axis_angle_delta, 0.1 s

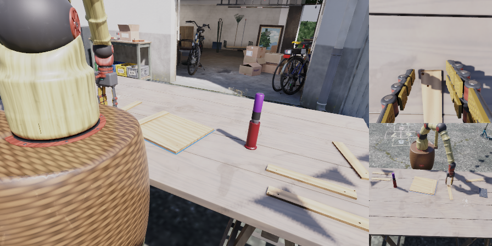R 518 364 39, -1 0 -100, -6 100 0, 52. Base. Camera -223 -411 437, 82 41 -41, 46 -89 4

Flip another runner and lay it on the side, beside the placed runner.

position: 0.1 -0.1 -1.2; rotation: 0.58 -0.81 0.05 0.4; gripper: 5.3
